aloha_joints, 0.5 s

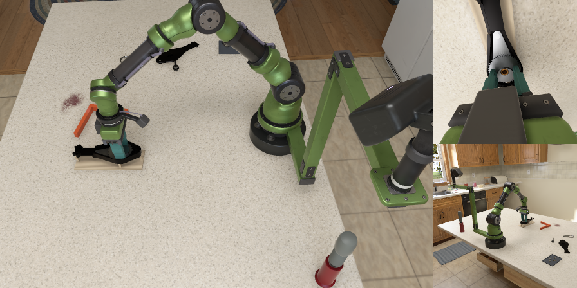R joints -3 38 7 90 -22 61 0, 468 64 55, 0 0 -100, -8 -100 0, 36. Camera 249 765 891, -5 -64 -77, -100 8 0
[-0.046, 0.666, 0.127, 1.578, -0.387, 1.061, 0.000, 0.38]

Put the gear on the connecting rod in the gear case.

[-0.048, 0.667, 0.127, 1.576, -0.388, 1.063, 0.001, 0.54]
